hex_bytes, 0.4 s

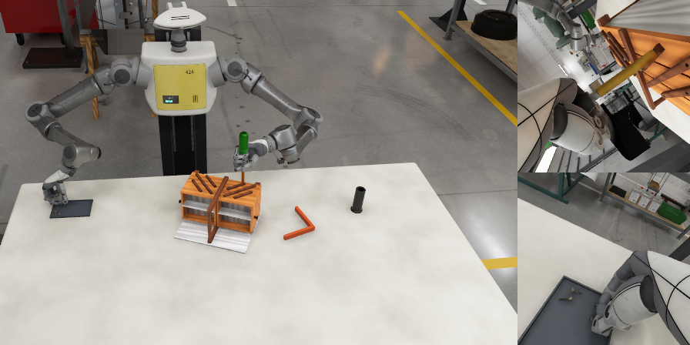R -722 1327 1499, 10 97 -20, -99 9 -9, 0, tips 19 44 122, 20 56 123, 7 47 75, -11 45 67. L -20 1065 1414, -31 11 -95, 94 -10 -32, 0, tips 23 -65 115, 22 -42 71, 6 -40 72, -10 -39 64. Base. Camera 1333, 3 60 80, 100 -5 0

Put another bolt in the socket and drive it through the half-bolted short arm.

800800800800800800FFF800800800800800800800800800800800800800800800800800800FFF800800800800800800800800800800800800800800800
